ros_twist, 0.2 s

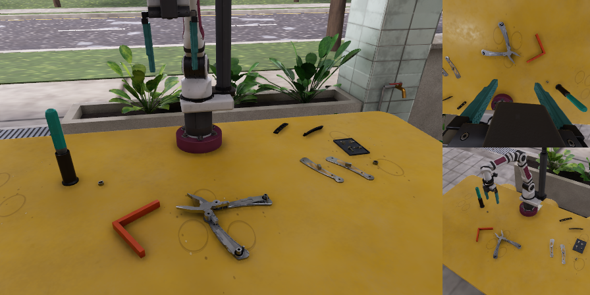R 349 -81 380, 0 1 -100, 0 -100 -1, 80. Camera 1041 -95 548, -87 15 -48, 17 99 0

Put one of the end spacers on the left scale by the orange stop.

twist: {linear: {x: -0.005, y: -0.010, z: -0.015}, angular: {x: 0.00, y: 0.00, z: -0.09}}
gripper: {position: 0.050}
